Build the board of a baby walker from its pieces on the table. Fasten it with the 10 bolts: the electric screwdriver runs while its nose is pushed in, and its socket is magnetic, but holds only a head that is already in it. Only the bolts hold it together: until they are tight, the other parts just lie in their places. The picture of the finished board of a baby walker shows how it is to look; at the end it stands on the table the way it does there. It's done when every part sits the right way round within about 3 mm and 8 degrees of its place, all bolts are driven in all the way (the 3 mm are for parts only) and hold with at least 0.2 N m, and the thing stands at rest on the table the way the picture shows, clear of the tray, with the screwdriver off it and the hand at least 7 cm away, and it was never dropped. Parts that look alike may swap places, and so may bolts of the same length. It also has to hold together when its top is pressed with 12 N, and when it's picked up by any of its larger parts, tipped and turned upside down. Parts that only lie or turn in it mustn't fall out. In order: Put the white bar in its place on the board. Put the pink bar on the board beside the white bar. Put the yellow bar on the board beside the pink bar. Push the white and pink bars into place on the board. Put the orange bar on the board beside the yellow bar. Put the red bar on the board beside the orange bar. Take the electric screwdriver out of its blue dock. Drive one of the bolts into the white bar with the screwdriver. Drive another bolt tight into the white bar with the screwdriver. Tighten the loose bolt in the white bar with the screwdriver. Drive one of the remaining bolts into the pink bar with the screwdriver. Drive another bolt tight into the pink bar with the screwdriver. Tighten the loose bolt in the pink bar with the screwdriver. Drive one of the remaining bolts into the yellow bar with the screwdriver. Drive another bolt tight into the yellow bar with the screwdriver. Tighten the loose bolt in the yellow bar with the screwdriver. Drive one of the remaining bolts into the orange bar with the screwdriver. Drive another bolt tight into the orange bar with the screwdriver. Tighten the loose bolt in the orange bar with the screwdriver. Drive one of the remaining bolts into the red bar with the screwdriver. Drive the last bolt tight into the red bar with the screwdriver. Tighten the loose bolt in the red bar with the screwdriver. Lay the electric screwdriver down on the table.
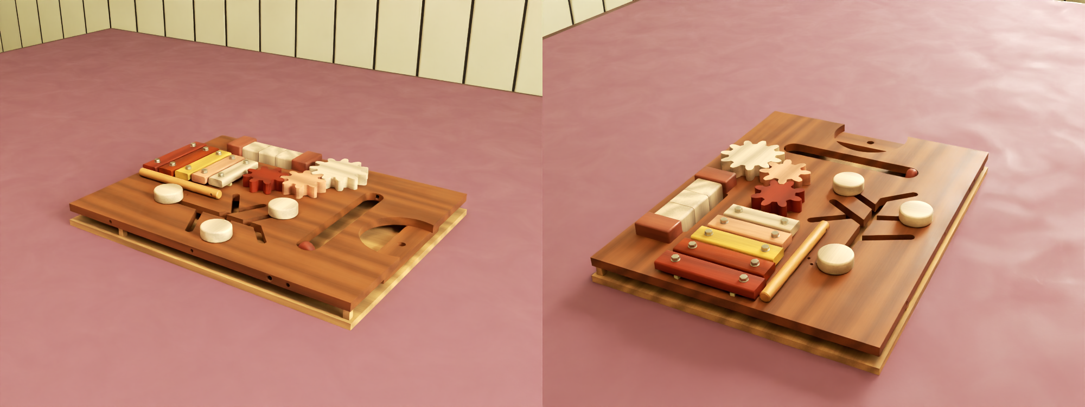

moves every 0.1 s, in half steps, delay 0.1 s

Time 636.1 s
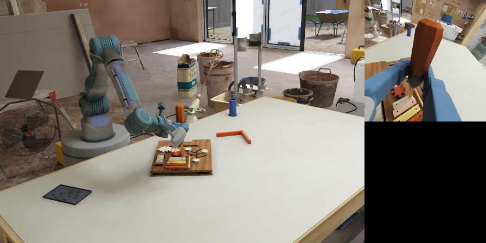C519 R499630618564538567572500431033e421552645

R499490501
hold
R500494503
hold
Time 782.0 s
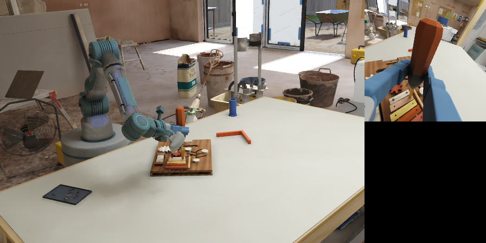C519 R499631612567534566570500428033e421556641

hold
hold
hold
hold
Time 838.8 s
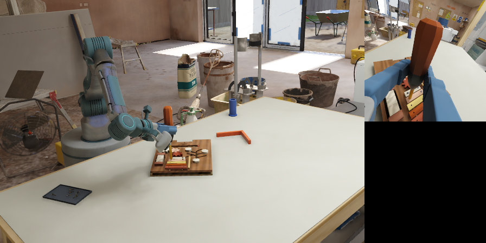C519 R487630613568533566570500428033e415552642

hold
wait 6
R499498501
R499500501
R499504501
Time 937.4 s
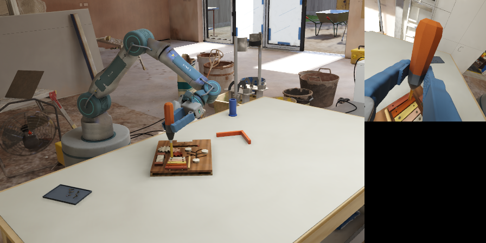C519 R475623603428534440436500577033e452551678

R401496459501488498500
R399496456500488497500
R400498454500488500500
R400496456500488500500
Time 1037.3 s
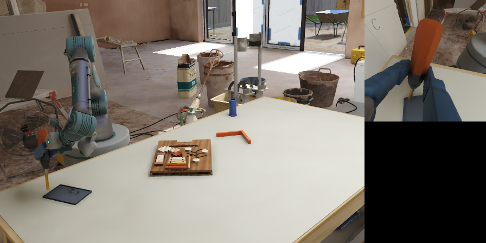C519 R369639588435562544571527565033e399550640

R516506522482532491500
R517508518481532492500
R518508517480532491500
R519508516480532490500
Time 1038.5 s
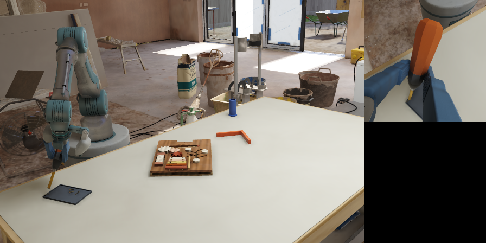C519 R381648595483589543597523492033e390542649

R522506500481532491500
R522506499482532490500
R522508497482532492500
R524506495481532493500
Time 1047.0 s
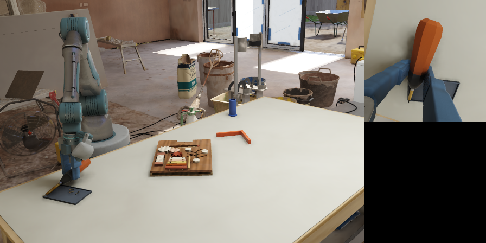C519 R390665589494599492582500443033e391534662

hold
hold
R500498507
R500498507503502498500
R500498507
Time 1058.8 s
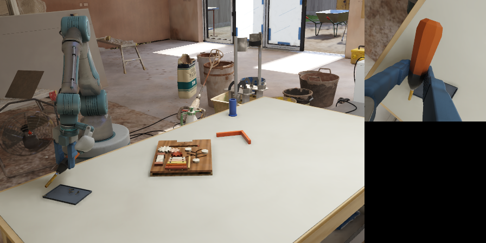C519 R385655594484599507592517466033e391533665

R474496514507470521500
R473494512507470519500
R473494511507470520500
R472494509507470520500
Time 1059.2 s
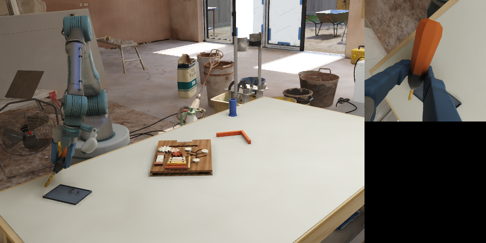C519 R379655596467594505594534491033e393533665

R471492505508470521500
R473492505509468520500
R472490503507468520500
R472488501508470520500
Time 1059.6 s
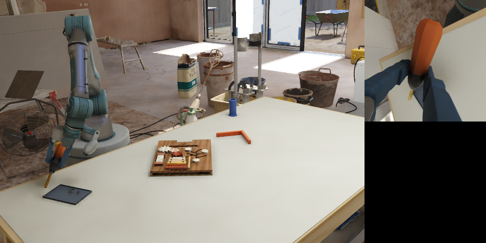C519 R372654597452588501587547515033e394533665

R471488501509472519500
R471488499508470520500
R474486496509470519500
R476484496511470520500
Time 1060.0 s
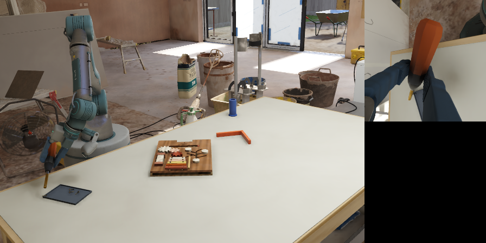C519 R366653596441581495574556537033e395533665

R475484493510470520500
R475486492507470519500
R479484490509470520500
R479482489510470520500
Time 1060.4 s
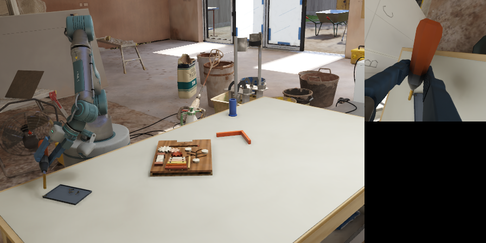C519 R361650593432572486554562556033e395533665

R480480488511470520500
R482480485510470518500
R483480484512470519500
R484482484511470519500
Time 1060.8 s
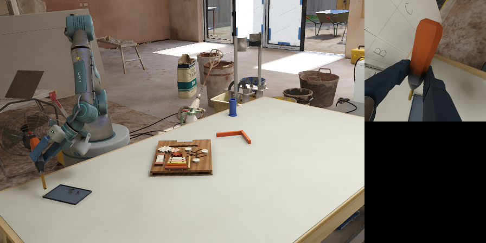C519 R357648590428565477534563570033e395533666

R487482482509470520500
R488480481510472520500
R489480480511472520500
R492480479509470518500
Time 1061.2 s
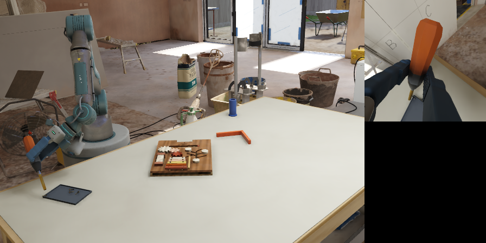C519 R354644585425556464505559581033e395532666

R495480479508470519500
R497480478509470521500
R498480478510470521500
R501482478511472520500
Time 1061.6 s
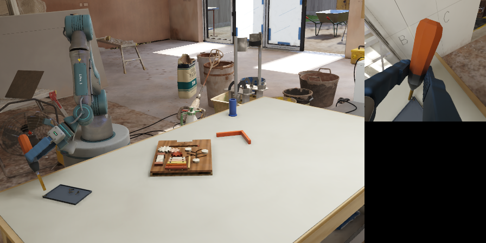C519 R353641580427548451478551583033e394532666

R503482478511472518500
R504484478510470519500
R506484479509470520500
R509484478510470519500
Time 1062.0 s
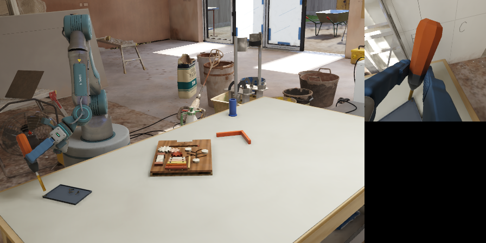C519 R353638574433543440453539580033e392532667

R511484478509472519500
R513486479509472521500
R515488478508470520500
R517488480508470518500
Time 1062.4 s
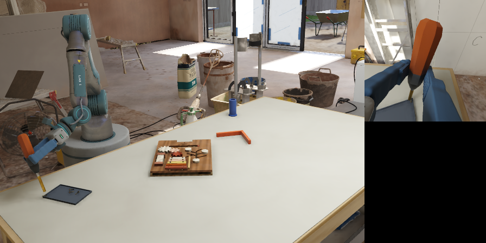C519 R356636569441538429432524569033e391532667

R517488483509470518500
R520490482509470520500
R521490484509470520500
R521492484507472518500
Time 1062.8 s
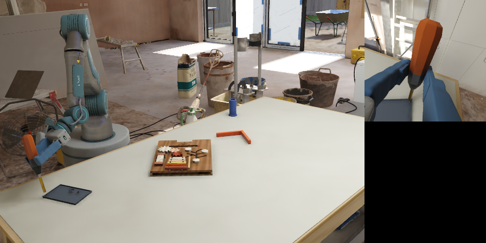C519 R360635564453536420416508553033e390531668

R517496490505478514500
R513500494504484510500
R506500499
hold
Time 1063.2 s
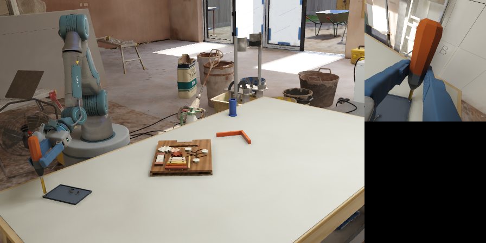C519 R363635562460536416410500543033e389532667

R499496503498500501500
hold
hold
hold
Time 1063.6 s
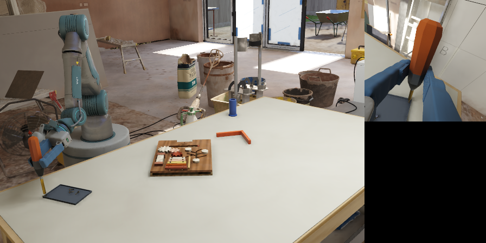C519 R363635562460535415410499543033e389532667

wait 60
R503496505
R502498508
R502498508
R499500507499498498500
R501502506
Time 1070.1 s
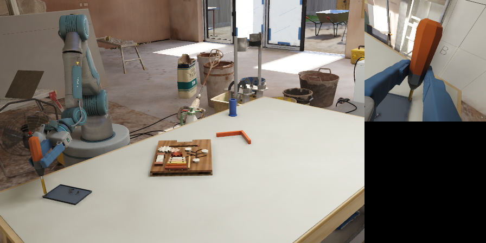C519 R363636563460535415410500543033e389532667

R500502504
R502500504
hold
R500498504
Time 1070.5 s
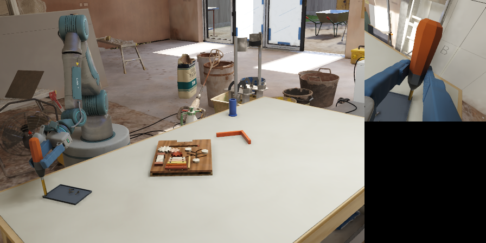C519 R363637563461535415409500542033e389532666

R499498503
R499500503
hold
R501496502
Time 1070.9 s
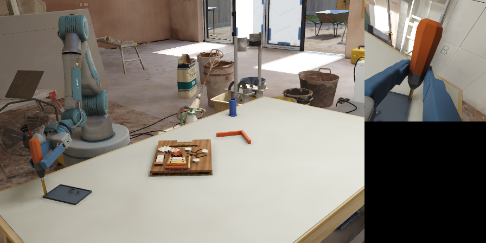C519 R363638564461535415409500542033e389532666

hold
hold
R500496504
hold
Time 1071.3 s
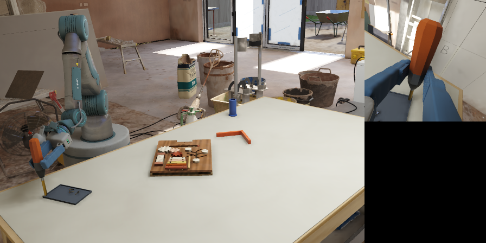C519 R363638563461535415409500542033e389532666

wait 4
R501496502
hold
R502498504
R507498510
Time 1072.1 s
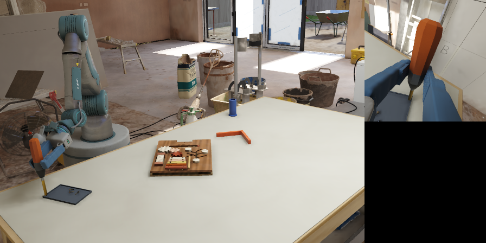C519 R363638564461535415409500542033e389532666

R515498517500502500500
R514498520500510500500
R511498519500520500500
R508496516500528500500
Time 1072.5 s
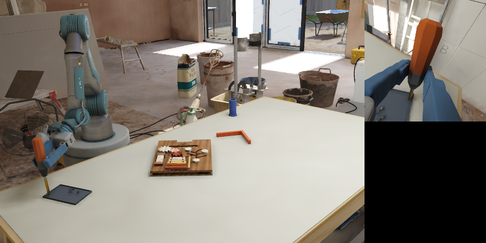C519 R365638566458535416411500545033e390532667

R509498516500534500500
R508498516500538500500
R509496518500538500500
R510496518500538500500
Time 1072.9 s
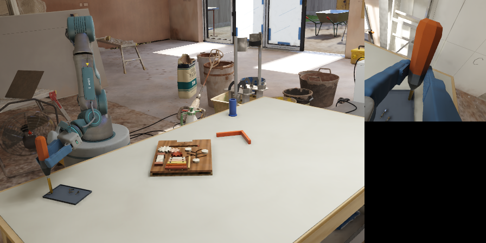C519 R367638570437535431426500568033e399534663

R510498518500538500500
R509498516500538500500
R511496516500536500500
R511498517500536500500
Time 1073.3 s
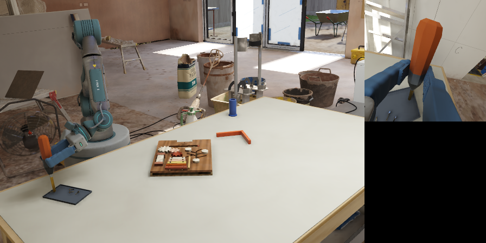C519 R369638573420535451448500585033e405538657

R511498518498538499500
R512496517498538499500
R513496516500538500500
R512496516500536500500
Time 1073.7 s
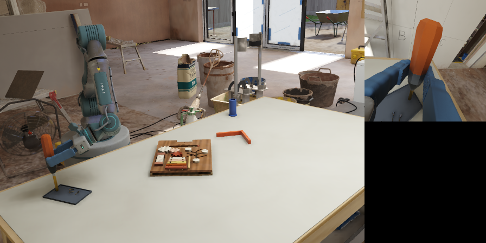C519 R372638576410535475474500596033e410544650

R510496517500536500500
R511496518500538500500
R512496517500538502500
R512496516498536502500
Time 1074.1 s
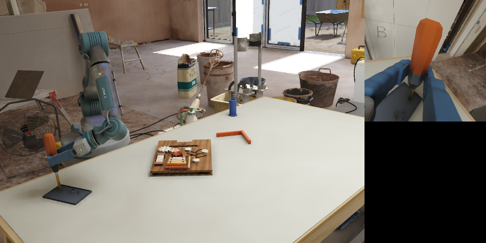C519 R375638580407536502502499600033e412550643

R511496518498536500500
R512498517500538500500
R511496516500538500500
R511496518500536500500
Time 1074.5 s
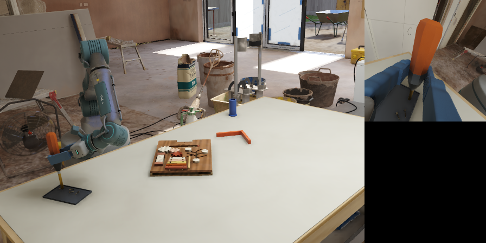C519 R377638583411536527529499596033e412557636

R509498520500534500500
R508498520499524503500
R504498522499514503500
R502496517
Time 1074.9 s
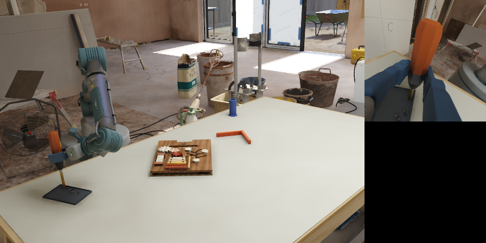C519 R379638586418536545548500588033e411561632

R500496509
hold
hold
hold
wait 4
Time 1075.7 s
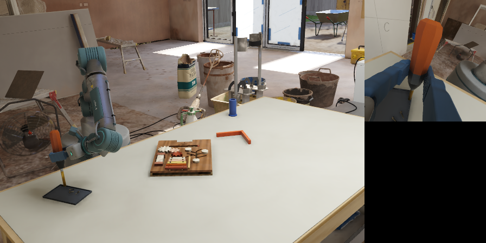C519 R380638588419535547550500587033e411560633

hold
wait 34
R501494502
R502492503
R502486508496502500500
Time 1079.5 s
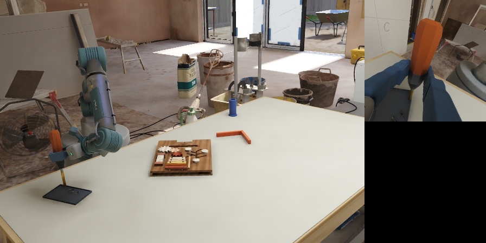C519 R380638588419535547550500587033e411560633

R501484513490506499500
R501490522481512499500
R503498531474516500500
R507504534468518500500
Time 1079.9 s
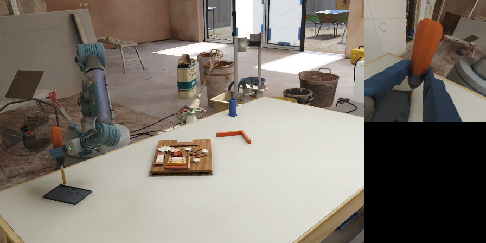C519 R380636591422540548555508583033e410557635

R508506537468518498500
R509508535469520498500
R511510531469522500500
R513512528469522499500
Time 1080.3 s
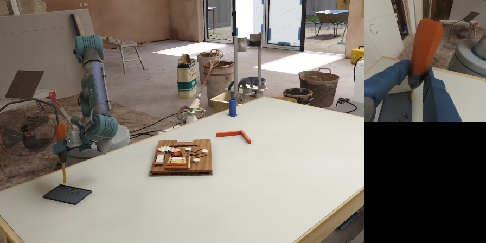C519 R382639599430553548567528568033e407549642

R515514527470522499500
R517512524471524499500
R520514522472524499500
R521514521473526499500
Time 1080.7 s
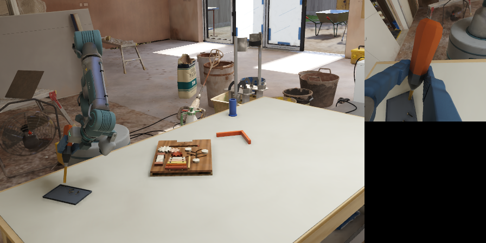C519 R386643603438564546578541548033e405545647

R522514519474526498500
R522514514474526500500
R523514513475526499500
R524516509475528499500
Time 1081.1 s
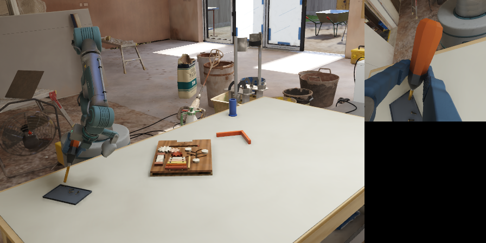C519 R390647606447572545585547523033e405542651

R525514506475528500500
R526514503478528500500
R528514502478530499500
R528514498478530498500
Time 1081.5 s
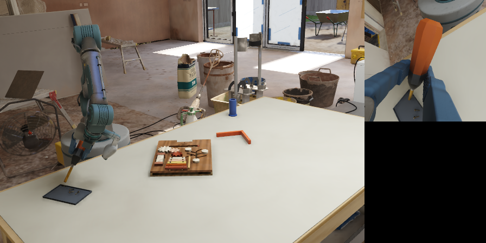C519 R396651607457580542587549496033e404541652

R526512495478530499500
R526510491478530499500
R527510490480530500500
R526508488482530499500
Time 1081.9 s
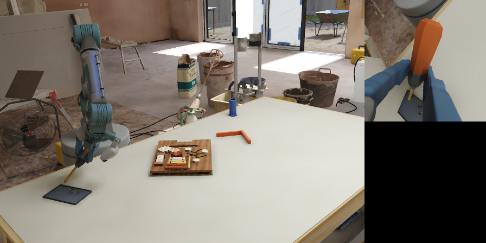C519 R401654605465586538584546472033e404540653

R525508484481532498500
R524506481481532499500
R522506479482532498500
R524504479484532498500
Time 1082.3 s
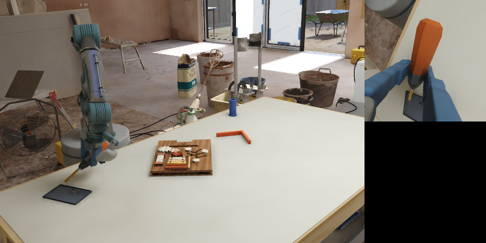C519 R406657601474591533574540447033e403540653

R522502477483532497500
R521502476485534498500
R518500473485534496500
R515498472485534497500
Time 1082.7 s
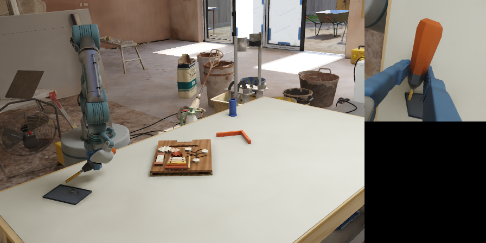C519 R411659595485595527556530423033e402541652

R515496472486534497500
R512496471487534497500
R510496467488534496500
R507492467488534497500
